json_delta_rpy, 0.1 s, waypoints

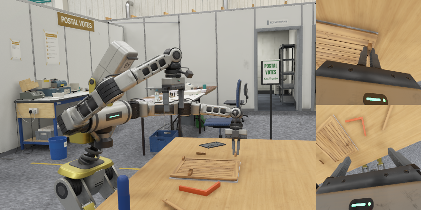R 463 -37 362, 0 0 -100, 0 -100 0, 110. L 555 436 63, 6 -25 -97, 97 23 0, 10. Base. Camera 1131 -1208 529, -53 84 -12, 85 53 -4

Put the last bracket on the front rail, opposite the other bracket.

{"right": {"position": {"x": 0.0, "y": 0.2, "z": 0.1}, "rotation": {"roll": 0.2, "pitch": 0.0, "yaw": -0.3}}, "left": {"position": {"x": 13.2, "y": -5.9, "z": -18.0}, "rotation": {"roll": 0.3, "pitch": -0.2, "yaw": 2.5}, "grip": 0.00}, "base": {"forward": 0.0, "left": 0.1, "turn_left": 0.0}}
